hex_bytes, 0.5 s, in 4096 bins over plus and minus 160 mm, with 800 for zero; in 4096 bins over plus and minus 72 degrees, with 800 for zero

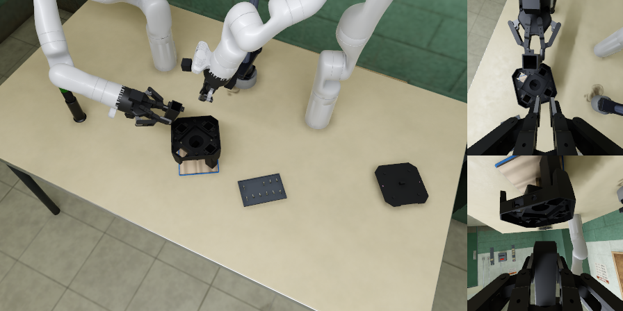R -207 1004 759, 90 41 -14, 20 -12 97, 29. L -78 894 755, -36 92 17, 16 -12 98, 14. Camera 1987, 0 85 52, 100 -1 0

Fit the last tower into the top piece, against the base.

7D483695B800800800FEE93275793D7F282283ED60
